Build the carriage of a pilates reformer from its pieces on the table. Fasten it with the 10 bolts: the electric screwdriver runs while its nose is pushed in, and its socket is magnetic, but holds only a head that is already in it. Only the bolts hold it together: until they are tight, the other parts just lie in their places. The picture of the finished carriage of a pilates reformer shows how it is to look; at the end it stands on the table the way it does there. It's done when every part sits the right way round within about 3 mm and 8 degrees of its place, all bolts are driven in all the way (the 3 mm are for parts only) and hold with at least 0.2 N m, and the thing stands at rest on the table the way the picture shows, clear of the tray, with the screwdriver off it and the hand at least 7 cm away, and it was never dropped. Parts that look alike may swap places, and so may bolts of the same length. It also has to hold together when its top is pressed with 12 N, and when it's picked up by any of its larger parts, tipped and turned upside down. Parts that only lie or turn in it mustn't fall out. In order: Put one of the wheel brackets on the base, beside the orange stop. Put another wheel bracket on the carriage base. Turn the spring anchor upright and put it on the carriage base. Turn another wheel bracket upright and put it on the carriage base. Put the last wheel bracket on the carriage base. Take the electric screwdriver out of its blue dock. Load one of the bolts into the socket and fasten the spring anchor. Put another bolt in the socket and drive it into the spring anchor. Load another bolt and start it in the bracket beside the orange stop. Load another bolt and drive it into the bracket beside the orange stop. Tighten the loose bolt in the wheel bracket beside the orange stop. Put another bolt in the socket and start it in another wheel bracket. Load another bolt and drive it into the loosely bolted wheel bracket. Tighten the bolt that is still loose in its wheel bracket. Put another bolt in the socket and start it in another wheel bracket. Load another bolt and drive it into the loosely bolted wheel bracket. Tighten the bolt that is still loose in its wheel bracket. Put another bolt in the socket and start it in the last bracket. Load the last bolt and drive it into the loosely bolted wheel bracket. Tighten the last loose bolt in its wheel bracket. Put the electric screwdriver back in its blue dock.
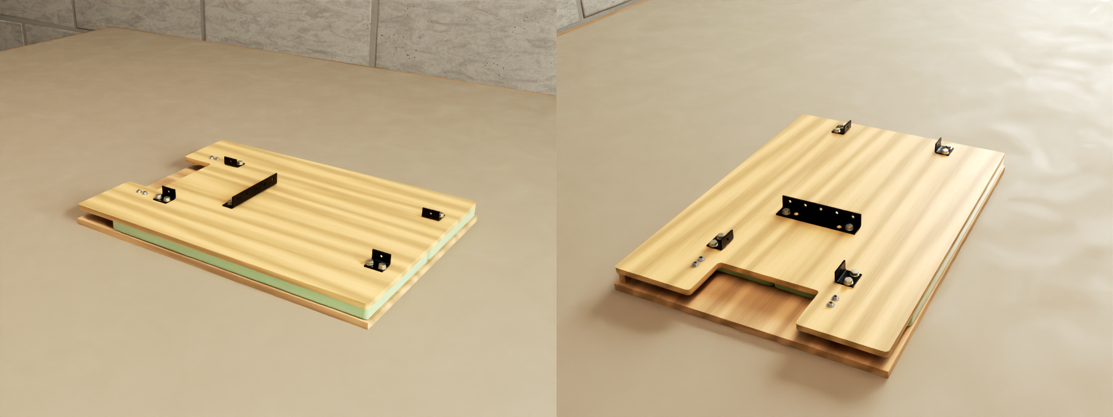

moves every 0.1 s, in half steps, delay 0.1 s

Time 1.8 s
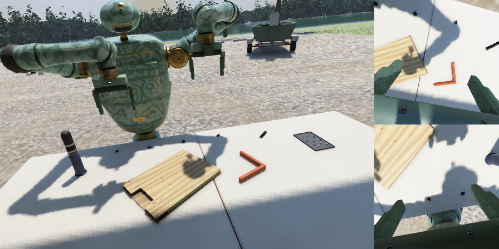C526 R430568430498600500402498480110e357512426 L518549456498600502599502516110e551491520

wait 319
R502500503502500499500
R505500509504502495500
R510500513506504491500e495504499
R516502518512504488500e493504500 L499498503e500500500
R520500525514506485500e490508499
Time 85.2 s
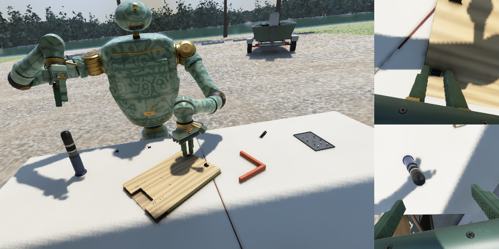C526 R378555426508590457571464439110e314536471 L491625434502600499427501432025e531586493

L502464499
L500470500500500500500
L498480501
L500488500
L501496502
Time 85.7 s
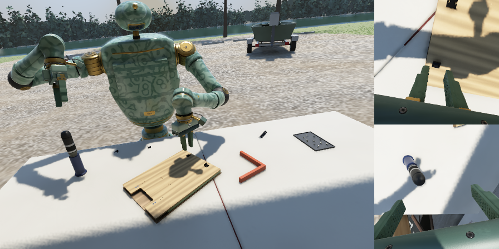C526 R378555426508590457571464439110e314536471 L491617434502600499427501432025e534581490

hold
hold
hold
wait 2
B501502499
B504511492
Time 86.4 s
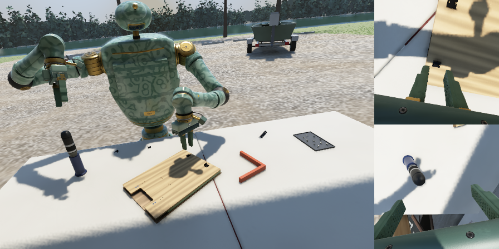C526 R378555426508590457571464439110e314536471 L491617434502600499427501432025e534581490

B509524481
B515537471
B519546464
B521548462
B520547463
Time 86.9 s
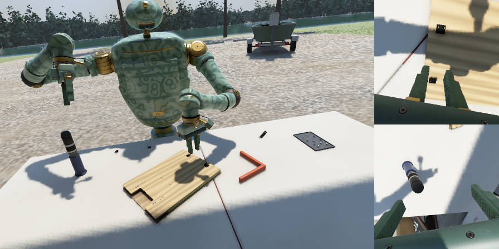C526 R385555427504590456564464432110e324536478 L499617424502600499420501439025e545581478

B516539469
B511526479
B505512491
hold
hold
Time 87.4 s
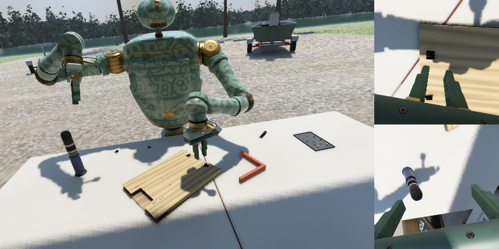C526 R391555427500590456559465427110e335536483 L504617416502600499416501446025e556581463

hold
hold
hold
hold
hold
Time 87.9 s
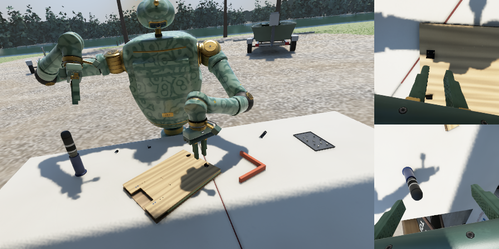C526 R390555428500590456559464427110e336536483 L504617416502600499416501446025e556581463

hold
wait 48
L504500502500496500505
L512500509497486499500
L525502518495470496500
L543502528493452492500
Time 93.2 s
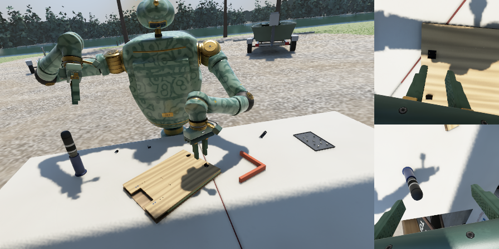C526 R390555428500590456559464427110e335536483 L505617416502600498419501442030e557581464

L559502539491434489507
L573504552492418486500e566476532
L580504555493412485507
L581506556497410483500
L582504558500408481506
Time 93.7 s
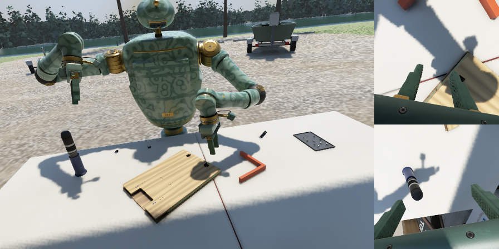C526 R390555428500590456559464427110e335536483 L522618427515599496470501405044e573575471

L584504561505408481500
L585502563507406481506e550454528
L582502562509408483500
L580502564511408484507
L579500565515406486500
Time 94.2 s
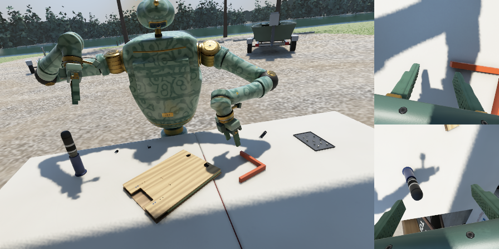C526 R390555428500590456559464427110e335536483 L544620443526595518554501416056e587562479

L574500565517406490506
L571498563519408493500
L566498558520410495506
L566502558520408498500
L565502557518408503506
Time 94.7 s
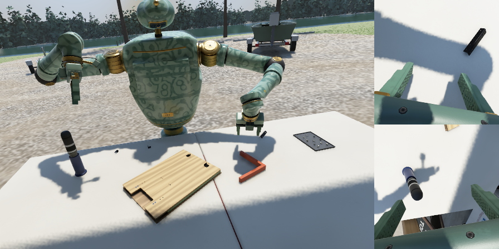C526 R390555428500590456559464427110e335536483 L564620460504587549599502488075e599550493

L565500557518410506500
L562500552516414507505
L554500542514424508500
L545500531510440508500
L529500520505460504500
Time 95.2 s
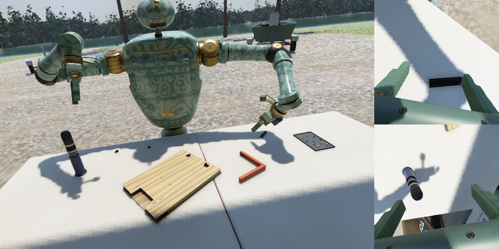C526 R390555428500590456559464427110e335536483 L581620475458578547576502565086e604537510

L516500511504478502500
L505500504501492502500
L501500502500498500505
hold
hold
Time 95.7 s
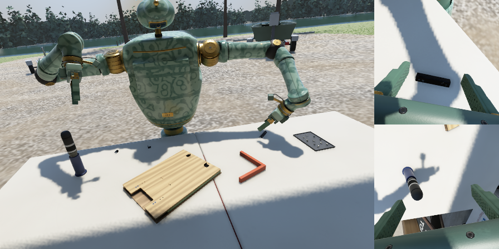C526 R390555428500590456559464427110e335536483 L585621477447575539561502579089e604534513

L500498500500500500497
hold
hold
hold
hold
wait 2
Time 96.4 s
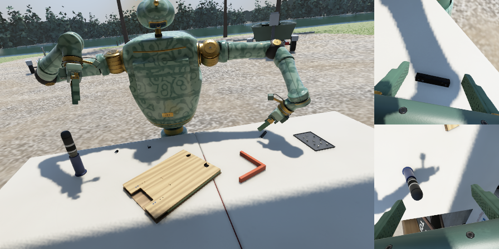C526 R390555428500590456559464427110e335536483 L585620477447575539561502579088e604534513

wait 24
L500502500
L500508500
L501516502500502500500
L501524502
L500530500
L502532499
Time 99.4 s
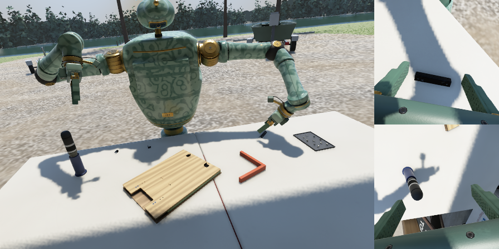C526 R390555428500590456559464427110e335536483 L585624477447575540562502579088e604536512

L500532500
L500524500
L502516499
L502508499
L500504500
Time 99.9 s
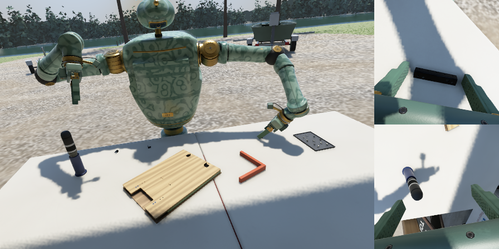C526 R390555428500590456559464427110e335536483 L586631477447575540562502579088e604541509

hold
hold
L498500501498500501460
L498500501498500501460
L498502501500500500460
L499502498500500500490
